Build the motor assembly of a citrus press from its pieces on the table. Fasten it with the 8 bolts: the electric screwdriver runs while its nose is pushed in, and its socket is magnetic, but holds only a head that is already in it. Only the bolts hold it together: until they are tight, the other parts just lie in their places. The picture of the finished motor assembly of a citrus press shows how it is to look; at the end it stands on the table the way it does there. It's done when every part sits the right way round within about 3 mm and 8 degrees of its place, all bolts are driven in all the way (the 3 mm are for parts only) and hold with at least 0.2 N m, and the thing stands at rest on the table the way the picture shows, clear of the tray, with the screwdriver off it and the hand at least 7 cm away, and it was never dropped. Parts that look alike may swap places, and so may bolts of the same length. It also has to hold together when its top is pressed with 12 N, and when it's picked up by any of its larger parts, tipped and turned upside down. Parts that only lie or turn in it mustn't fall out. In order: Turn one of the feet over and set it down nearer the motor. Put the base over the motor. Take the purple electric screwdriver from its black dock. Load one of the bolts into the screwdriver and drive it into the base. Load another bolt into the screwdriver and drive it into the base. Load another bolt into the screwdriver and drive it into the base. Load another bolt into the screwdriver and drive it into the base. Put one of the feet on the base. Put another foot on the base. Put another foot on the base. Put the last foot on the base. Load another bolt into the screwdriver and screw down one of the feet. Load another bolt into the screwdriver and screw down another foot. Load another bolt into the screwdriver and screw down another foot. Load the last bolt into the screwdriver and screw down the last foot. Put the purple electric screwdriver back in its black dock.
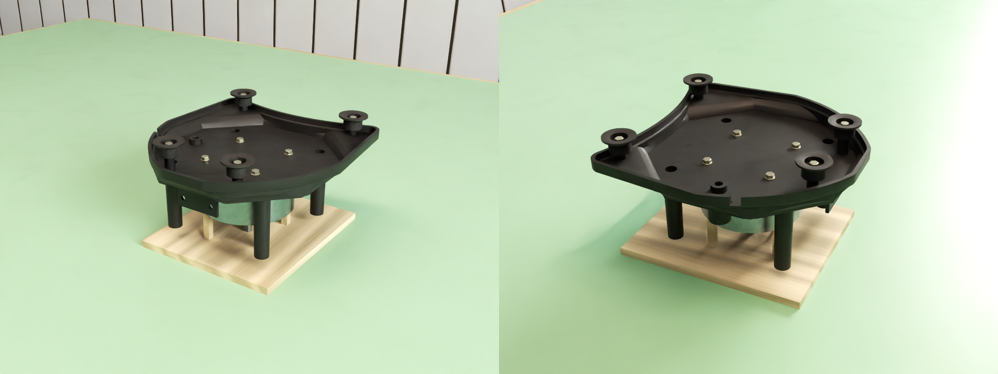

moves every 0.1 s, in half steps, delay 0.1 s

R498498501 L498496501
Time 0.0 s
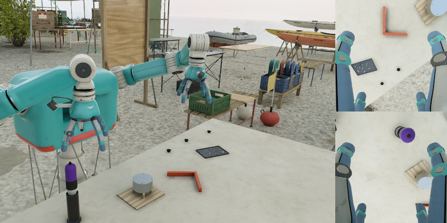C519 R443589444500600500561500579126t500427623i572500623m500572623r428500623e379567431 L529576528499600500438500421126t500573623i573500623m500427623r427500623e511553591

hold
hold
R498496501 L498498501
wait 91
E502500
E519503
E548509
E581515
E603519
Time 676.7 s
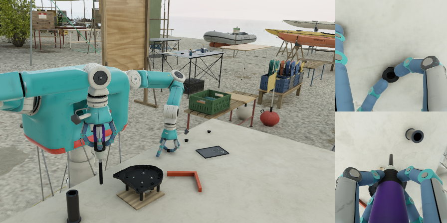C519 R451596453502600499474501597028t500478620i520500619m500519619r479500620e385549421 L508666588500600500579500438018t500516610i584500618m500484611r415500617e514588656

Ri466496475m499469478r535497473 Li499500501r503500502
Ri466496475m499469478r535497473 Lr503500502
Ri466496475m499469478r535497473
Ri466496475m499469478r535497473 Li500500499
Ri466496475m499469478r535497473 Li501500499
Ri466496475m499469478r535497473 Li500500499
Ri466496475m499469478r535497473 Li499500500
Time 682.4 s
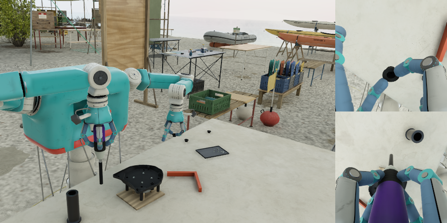C519 R451596453502600499474501597028t500478620i520500619m500519619r479500620e385549421 L512635561499600500579501438017t500515610i582500618m500484611r417500618e529589631

Ri466496475m499469478r535497473 L463496403500500500500e529528378
Ri466496475m499469478r535497473 L463496403m500504498e522502382
Ri466496475m499469477r535497473 L463496403
Ri466497475m499469477r535497473 L461496401e502488386
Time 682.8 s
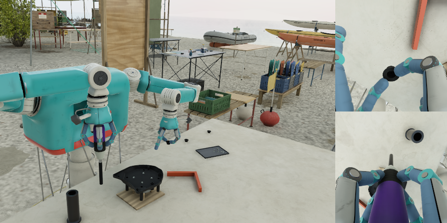C519 R451596453502600499474501597028t500478620i520500619m500519619r479500620e385549421 L504635539499600501579501438017t500515611i582500618m500485611r417500618e533592604

Ri466497475m499469478r535497473 L459496404
Ri466497475m499469478r535497473 L462494405e486490395
Ri466497475m499469478r535497473 L464496406
Ri466497474m499469477r535497473 L465496408
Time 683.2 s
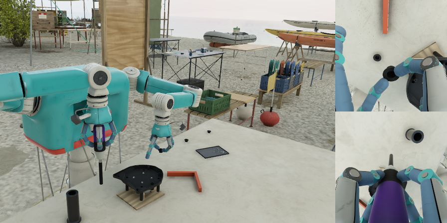C519 R451596453502600499474501597028t500478620i520500619m500519619r479500620e385549421 L496635518499600501579501438017t500515611i582500618m500485611r417500618e531590581

Ri466497474m499469477r535497473 L461496409
Ri466497475m499469478r535497473 L461496408
Ri466497475m499469478r535497473 L464496406
Ri466497474m499469477r535497473 L466496404
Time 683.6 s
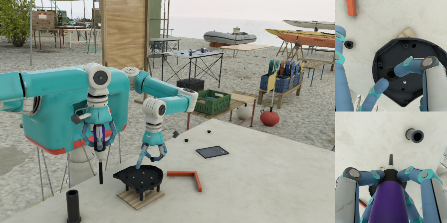C519 R451596453502600499474501597028t500478620i520500619m500519619r479500620e385549421 L488635498499600501579501438017t500515611i582500618m500485611r417500618e522589561

Ri466497474m499469477r535497473 L465494402
Ri466497474m499469477r535497473 L464500404
Ri466497475m499469478r535497473 L468512410
Ri466497474m499469477r535497473 L474520422
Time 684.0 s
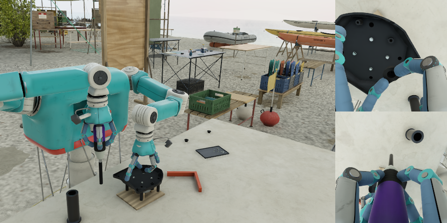C519 R451596453502600499474501597028t500478620i520500619m500519619r479500620e385549421 L481636477499600501579501438017t500515611i582500618m500485611r417500618e508587544

Ri466497474m499469477r535497473 L481520447
Ri466497474m499469477r535497473 L489514472
Ri466497474m499469477r535497473 L497506490
Ri466497474m499469477r535497473 L499500498
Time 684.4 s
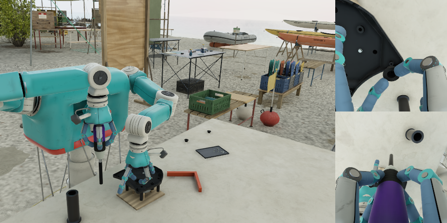C519 R451596453502600499474501597028t500478620i520500619m500519619r479500620e385549421 L479639469499600501579501438017t500515611i582500618m500485611r417500618e500587538

Ri466497474m499469477r535497473
Ri466497474m499469477r535497473
Ri466497474m499469477r535497473
Ri466497474m499469477r535497473
Ri466497474m499469477r535497473
Ri466497474m499469477r535497473
Ri466497474m499469477r535497473
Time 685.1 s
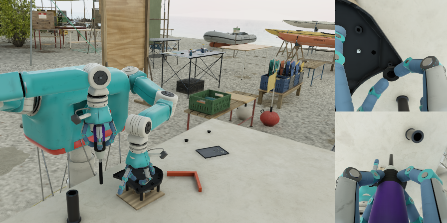C519 R451596453502600499474501597028t500478620i520500619m500519619r479500620e385549421 L479640469499600501579501438017t500515611i582500618m500485611r417500618e500587538

Ri466497474m499469477r535497473
Ri466497474m499469477r535497473
Ri466497474m499469477r535497473
Ri466497474m499469477r535497473
Ri466497474m499469477r535497473
Ri466497474m498469477r535497473
Ri466497474m498469477r535497473
Ri466497474m498469477r535497473
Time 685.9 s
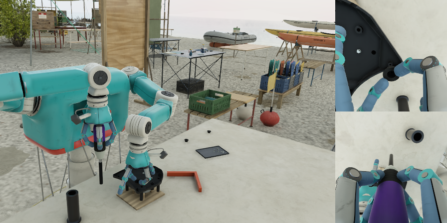C519 R451596453502600499474501597028t500478620i520500619m500519619r479500620e385549421 L479640469499600501579501438017t500515611i582500618m500485611r417500618e500587538

Ri466497474m498469477r535497473
Ri466497474m498469477r535497473
Ri466497474m498469477r535497473
Ri466497474m498469477r535497473
Ri466497474m498469477r535497473
Ri466497474m498469477r535497473
Ri466497474m498469477r535497473
Ri466497474m498469477r535497473
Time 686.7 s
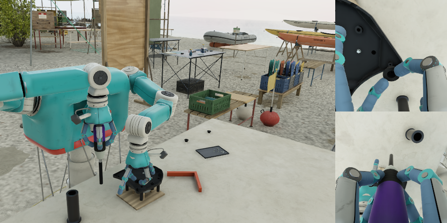C519 R451596453502600499474501597028t500478620i520500619m500519619r479500620e385549421 L479640469499600501579501438017t500515611i582500618m500485611r417500618e500587538

Ri466497474m498469477r535497473
Ri466497474m498469477r535497473
Ri466497474m498469477r535497473
Ri466497474m498469477r535497473
Ri466497474m498469477r535497473
Ri466497474m498469477r535497473
Ri466497474m498469477r535497473 L498500501
Ri466497474m498469477r535497473 L498502501
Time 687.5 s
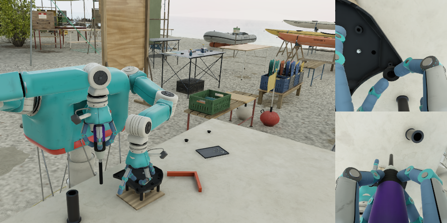C519 R451596453502600499474501597028t500478620i520500619m500519619r479500620e385549421 L479640469499600501579501438017t500515611i582500618m500485611r417500618e500587538

Ri466497474m498469477r535497473 L496508501
Ri466497474m498469477r535497473 L495512504
Ri466497474m498469477r535497473 L497512503
Ri466497474m498469477r535497473 L499510503
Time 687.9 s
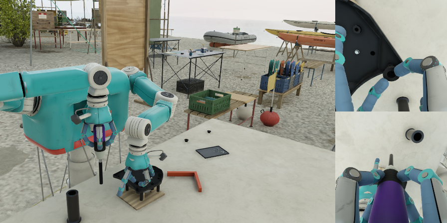C519 R451596453502600499474501597028t500478620i520500619m500519619r479500620e385549421 L478642469499600501579501438017t500515611i582500618m500485611r417500618e500589538

Ri466497474m498469477r535497473 L499508503
Ri466497474m498469477r535497473 L499506503
Ri466497474m498469477r535497473
Ri466497474m498469477r535497473
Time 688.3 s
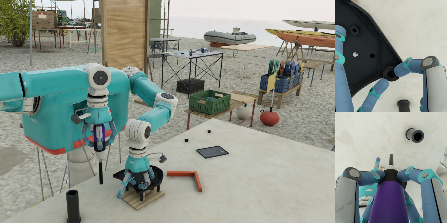C519 R451596453502600499474501597028t500478620i520500619m500519619r479500620e385549421 L478644470499600501579501438017t500515611i582500618m500485611r417500618e500590539

Ri466497474m498469477r535497473
Ri466497474m498469477r535497473
Ri466497474m498469477r535497473
Ri466497474m498469477r535497473
Ri466497474m498469477r535497473
Ri466497474m498469477r535497473
Ri466497474m498469477r535497473
Ri466497474m498469477r535497473 Li502500500m500503498r499500499
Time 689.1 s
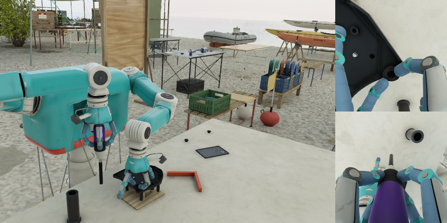C519 R451596453502600499474501597028t500478620i520500619m500519619r479500620e385549421 L478644470499600501579501438017t500515611i583500618m500485611r417500618e500590539

Ri466497474m498469477r535497473 Lt500500499i507500496m500501499r494500496
Ri466497474m498469477r535497473 Lt500502500i511500492m500498500r489500493
Ri466497474m498469477r535497473 Li511500492m500497501r489500492
Ri466497474m498469477r535497473 Lt500502501m500496501r492500493
Ri466497474m498469477r535497473 Lt500502501m500498501r495500496
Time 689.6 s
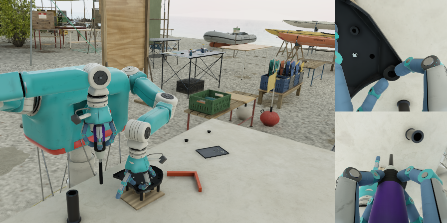C519 R451596453502600499474501597028t500478620i520500619m500519619r479500620e385549421 L478644470499600501579501438020t500517611i594500610m500484611r407500611e500590539

Ri466497474m498469477r535497473 Li501500499
Ri466497474m498469477r535497473
Ri466497474m498469477r535497473
Ri466497474m498469477r535497473
Ri466497474m498469477r535497473 Li502500498
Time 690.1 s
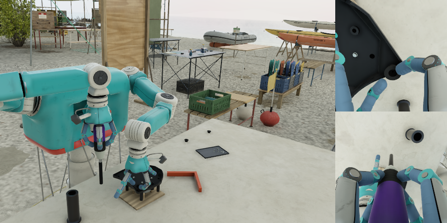C519 R451596453502600499474501597028t500478620i520500619m500519619r479500620e385549421 L478644470499600501579501438023t500518611i595500610m500482611r403500608e500590539

Ri466497474m498469477r535497473
Ri466497474m498469477r535497473
Ri466497474m498469477r535497473
Ri466497474m498469477r535497473
Ri466497474m498469477r535497473
Ri466497474m498469477r535497473 L498498501
Ri466497474m498469477r535497473 L498500501
Ri466497474m498469477r535497473
Ri466497474m498469477r535497473
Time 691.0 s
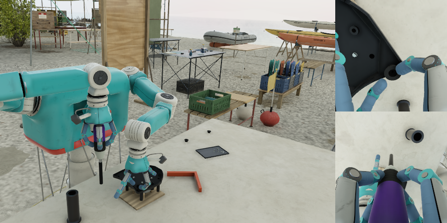C519 R451596453502600499474501597028t500478620i520500619m500519619r479500620e385549421 L478645470500600501579501438023t500518611i595500610m500482611r403500608e500590539

Ri466497474m498469477r535497473 Lt500496501m500505500
Ri466497474m498469477r535497473 Lt500495500
Ri466497474m498469477r535497473 Lm500506500
Ri466497474m498469477r535497473 Lt500495499
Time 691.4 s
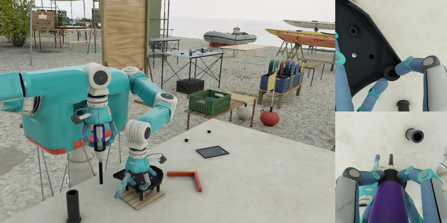C519 R451596453502600499474501597028t500478620i520500619m500519619r479500620e385549421 L479644469500600500579500438017t500516612i595500610m500486612r403500608e500590539

Ri466497474m498469477r535497473 Lm500500499
Ri466497474m498469477r535497473 Lt500498499m500502498
Ri466497474m498469477r535497473 Lt500497497i500500499m500506496r501500501
Ri466497474m498469477r535497473 Li498500502m500507496r504500503
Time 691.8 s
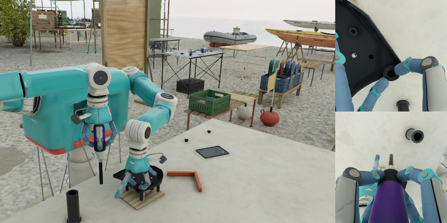C519 R451596453502600499474501597028t500478620i520500619m500519619r479500620e385549421 L479644469500600500579500439017t500516612i595500610m500486612r403500608e500590539

Ri466497474m498469477r535497473 Li497500503r505500505
Ri466497474m498469477r535497473 Li497500502r505500504
Ri466497474m498469477r535497473 Lr505500504
Ri466497474m498469477r535497473 Li498500502r505500504
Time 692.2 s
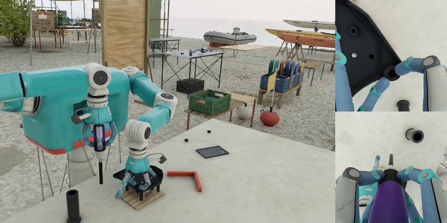C519 R451596453502600499474501597028t500478620i520500619m500519619r479500620e385549421 L479644469500600500579501438016t500517611i590500614m500487611r409500613e500590539

Ri466497474m498469477r535497473 Li495500503r505500503
Ri466497474m498469477r535497473 Lr502500502
Ri466497474m498469477r535497473 Li497500502r501500501
Ri466497474m498469477r535497473 Li497500502r502500501
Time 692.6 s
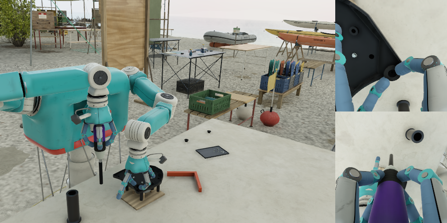C519 R451596453502600499474501597028t500478620i520500619m500519619r479500620e385549421 L479644469500600500579501438016t500517611i585500617m500487611r414500617e500590539

Ri466497474m498469477r535497473 Lr500500499
Ri466497474m498469477r535497473 Lr499500499
Ri466497474m498469477r535497473 Lr502500501
Ri466497474m498469477r535497473
Ri466497474m498469477r535497473
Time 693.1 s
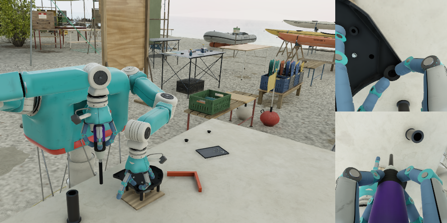C519 R451596453502600499474501597028t500478620i520500619m500519619r479500620e385549421 L479644469500600500579501438016t500517611i583500618m500487611r416500617e500590539

Ri466497474m498469477r535497473
Ri466497474m498469477r535497473
Ri466497474m498469477r535497473
Ri466497474m498469477r535497473
Ri466497474m498469477r535497473
Ri466497474m498469477r535497473
Ri466497474m498469477r535497473
Ri466497474m498469477r535497473
Ri466497474m498469477r535497473
Ri466497474m498469477r535497473
Ri466497474m498469477r535497473
Ri466497474m498469477r535497473
Ri466497474m498469477r535497473
Ri466497474m498469477r535497473
Ri466497474m498469477r535497473
Ri466497474m498469477r535497473
Ri466497474m498469477r535497473
Ri466497474m498469477r535497473
Ri466497474m498469477r535497473
Ri466497474m498469477r535497473
Ri466497474m498469477r535497473
Ri466497474m498469477r535497473
Ri466497474m498469477r535497473
Ri466497474m498469477r535497473
Ri466497474m498469477r535497473
Ri466497474m498469477r535497473
Ri466497474m498469477r535497473
Ri466497474m498469477r535497473
Ri466497474m498469477r535497473
Ri466497474m498469477r535497473
Ri466497474m498469477r535497473
Ri466497474m498469477r535497473
Ri466497474m498469477r535497473
Ri466497474m498469477r535497473 L499498503
Ri466497474m498469477r535497473 L497486503
Ri466497474m498469477r535497473 L497470505
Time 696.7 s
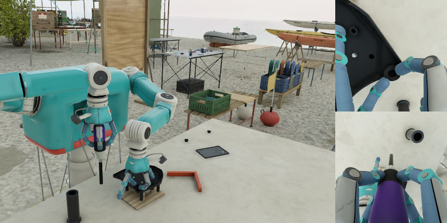C519 R451596453502600499474501597028t500478620i520500619m500519619r479500620e385549421 L478644470499600501579501438016t500517611i583500618m500488611r417500618e500589539

Ri466497474m498469477r535497473 L505460528500502500500
Ri466497474m498469477r535497473 L513462557500504500500
Ri466497474m498469477r535497473 L519478582500506500500
Ri466497474m498469477r535497473 L520494597500508500500e568520571
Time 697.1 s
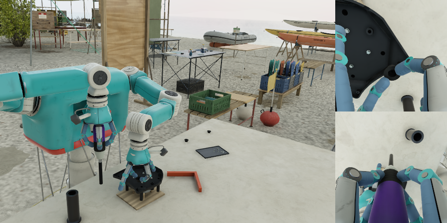C519 R451596453502600499474501597028t500478620i520500619m500519619r479500620e385549421 L480637478500600500577500437016t500517611i583500618m500488611r417500618e510588546

Ri466497474m498469477r535497473 L521500602500508500500
Ri466497474m498469477r535497473 L523498602500508500500
Ri466497474m498469477r535497473 L521494602502508499500
Ri466497474m498469477r535497473 L518494603503508501500
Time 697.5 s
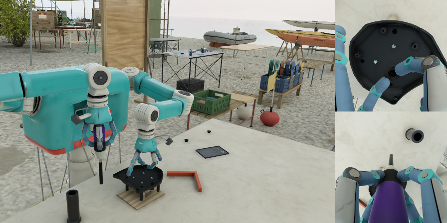C519 R451596453502600499474501597028t500478620i520500619m500519619r479500620e385549421 L485638499500600500574500432016t500517611i583500618m500488611r417500618e523591564

Ri466497474m498469477r535497473 L518496603501508502500
Ri466497474m498469477r535497473 L522496604500508500500
Ri466497474m498469477r535497473 L523498602502510499500
Ri466497474m498469477r535497473 L523500600502510499500
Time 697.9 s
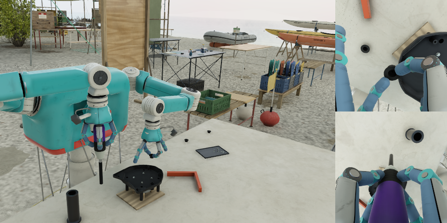C519 R451596453502600499474501597028t500478620i520500619m500519619r479500620e385549421 L491637524500600500569500427016t500517611i583500618m500488611r417500618e531592584

Ri466497474m498469477r535497473 L520510598502508499500
Ri466497474m498469477r535497473 L520522597500508500500
Ri466497474m498469477r535497473 L515548581501510502500
Ri466497474m498469477r535497473 L511572563500508500500
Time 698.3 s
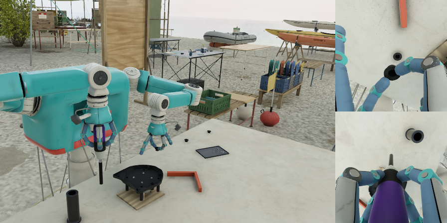C519 R451596453502600499474501597028t500478620i520500619m500519619r479500620e385549421 L495641542500600500564500423016t500517611i583500618m500488611r417500618e533593605

Ri466497474m498469477r535497473 L508580546502506499500
Ri466497474m498469477r535497473 L504576534502506499500
Ri466497474m498469477r535497473 L502562520500504500500
Ri466497474m498469477r535497473 L500546508
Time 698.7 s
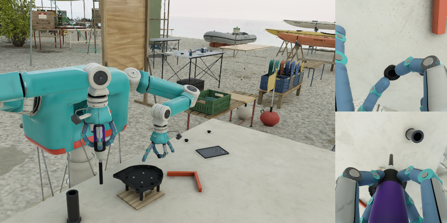C519 R451596453502600499474501597028t500478620i520500619m500519619r479500620e385549421 L496659551499600501560501420016t500517611i583500618m500488611r417500618e530601615

Ri466497474m498469477r535497473 L500532500
Ri466497474m498469477r535497473 L499522498
Ri466497474m498469477r535497473 L498512501
Ri466497474m498469477r535497473 L498506501
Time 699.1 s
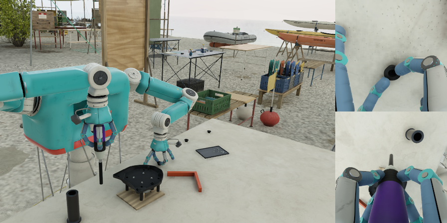C519 R451596453502600499474501597028t500478620i520500619m500519619r479500620e385549421 L496666551499600501560501420016t500517611i583500618m500488611r417500618e529604615

Ri466497474m498469478r535497474 L498502501
Ri466497474m498469478r535497474
Ri466497474m498469477r535497473 Lt500499499i503500498m500501498r498500499
Ri466497474m498469477r535497473 Lt500505501i508500494m500493500r492500494
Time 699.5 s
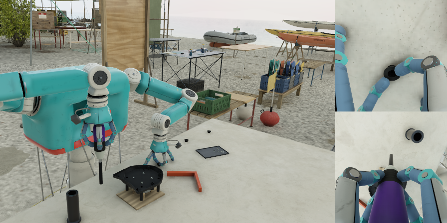C519 R451596453502600499474501597028t500478620i520500619m500519619r479500620e385549421 L496666551500600500560501420016t500516611i583500618m500487611r417500618e529604615

Ri466497474m498469477r535497473 Lt500510501i511500492m500487500r489500492
Ri466497474m498469478r535497474 Lt500511502i510500492m500487501r490500492
Ri466497474m498469478r535497474 Lt500511503r494500495
Ri466497474m498469477r535497473 Lt500508502r496500497
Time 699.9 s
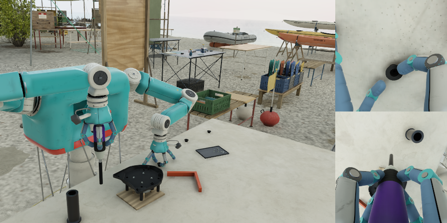C519 R451596453502600499474501597028t500478620i520500619m500519619r479500620e385549421 L496666551499600500560501420034t500523610i594500610m500476611r406500610e529604615

Ri466497474m498469477r535497473 Lt500507502i502500499
Ri466497474m498469477r535497473 Lt500506502
Ri466497474m498469478r535497474 Lt500505502
Ri466497474m498469478r535497474
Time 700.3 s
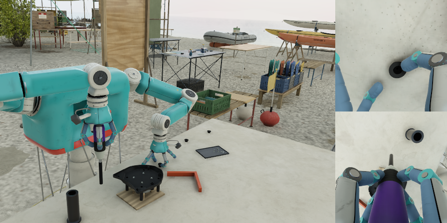C519 R451596453502600499474501597028t500478620i520500619m500519619r479500620e385549421 L496666551499600500560501420041t500528610i597500608m500473611r403500608e529604615

Ri466497474m498469478r535497474
Ri466497474m498469477r535497473
Ri466497474m498469477r535497473 Lt500503503
Ri466497474m498469478r535497474 Lt500502503
Ri466497474m498469478r535497474
Ri466497474m498469478r535497474
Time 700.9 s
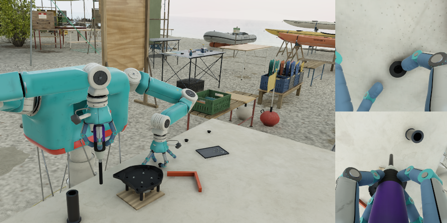C519 R451596453502600499474501597028t500478620i520500619m500519619r479500620e385549421 L496666551500600500560500420041t500528611i596500608m500473611r403500608e529604615

Ri466497474m498469477r535497473 Lt500502502
Ri466497474m498469477r535497473
Ri466497474m498469478r535497474
Ri466497474m498469478r535497474
Ri466497474m498469478r535497474 Lt500501502
Ri466497474m498469477r535497473
Ri466497474m498469477r535497473
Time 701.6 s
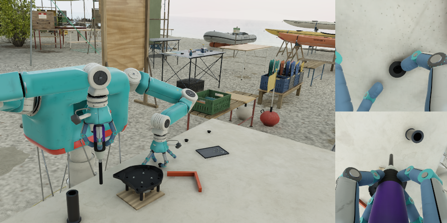C519 R451596453502600499474501597028t500478620i520500619m500519619r479500620e385549421 L496666551500600500560500420040t500527611i596500608m500473611r403500608e529604615

Ri466497474m498469478r535497474
Ri466497474m498469478r535497474
Ri466497474m498469478r535497474 Lt500502502
Ri466497474m498469478r535497474
Ri466497474m498469478r535497474
Ri466497474m498469478r535497474 L499494503
Ri466497474m498469478r535497474 L499484503
Ri466497474m498469478r535497474 L501474502500512500500
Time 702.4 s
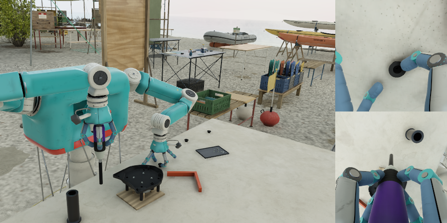C519 R451596453502600499474501597028t500478620i520500619m500519619r479500620e385549421 L496665551500600500560501420041t500528613i596500608m500473611r403500608e529604615

Ri466497474m498469478r535497474 L501466502500536500500
Ri466497474m498469478r535497474 L501466502500552500500
Ri466497474m498469478r535497474 L498472501500558500500t500499499
Ri466497474m498469478r535497474 L500478500500552500500
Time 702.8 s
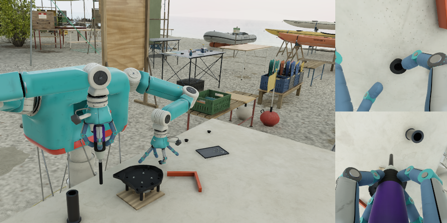C519 R451596453502600499474501597028t500478620i520500619m500519619r479500620e385549421 L497660551500600500536500407042t500529613i596500608m500473611r403500608e531598614

Ri466497474m498469478r535497474 L500484500500538500500
Ri466497474m498469478r535497474 L498490501500522500500t500499499
Ri466497474m498469478r535497474 Lt500499499
Ri466497474m498469478r535497474 Lt500499499
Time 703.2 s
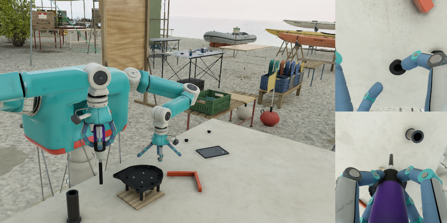C519 R451596453502600499474501597028t500478620i520500619m500519619r479500620e385549421 L497657551500600500512500401041t500527612i596500608m500473611r403500608e532596614

Ri466497474m498469478r535497474 L498496501500500500500t500499499
Ri466497474m498469478r535497474
Ri466497474m498469478r535497474
Ri466497474m498469478r535497474
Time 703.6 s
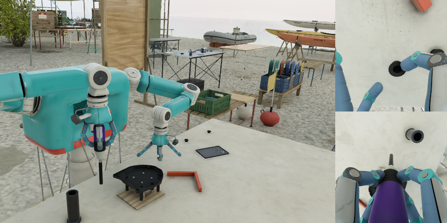C519 R451596453502600499474501597028t500478620i520500619m500519619r479500620e385549421 L497657551500600500512500401040t500527611i596500608m500473611r403500608e532596614

Ri466497474m498469478r535497474
Ri466497474m498469478r535497474
Ri466497474m498469478r535497474
Ri466497474m498469478r535497474
Ri466497474m498469478r535497474
Ri466497474m498469478r535497474
Ri466497474m498469478r535497474
Ri466497474m498469478r535497474
Ri466497474m498469478r535497474
Ri466497474m498469478r535497474
Ri466497474m498469478r535497474
Ri466497474m498469478r535497474
Ri466497474m498469478r535497474
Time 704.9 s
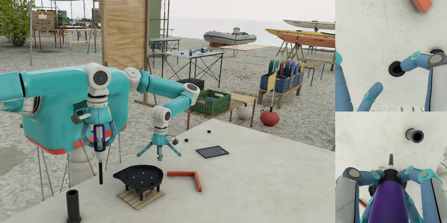C519 R451596453502600499474501597028t500478620i520500619m500519619r479500620e385549421 L497657551500600500512500401040t500527611i596500608m500473611r403500608e532596614

Ri466497474m498469478r535497474 Lt500500501
Ri466497474m498469478r535497474
Ri466497474m498469478r535497474
Ri466497474m498469478r535497474
Ri466497474m498469478r535497474
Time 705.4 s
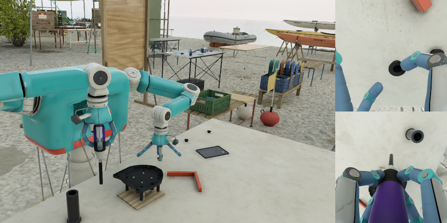C519 R451596453502600499474501597028t500478620i520500619m500519619r479500620e385549421 L497657551500600500512500401040t500527612i596500608m500473611r403500608e532596614

Ri466497474m498469478r535497474
Ri466497474m498469478r535497474 Lt500500499
Ri466497474m498469478r535497474
Ri466497474m498469478r535497474
Ri466497474m498469478r535497474
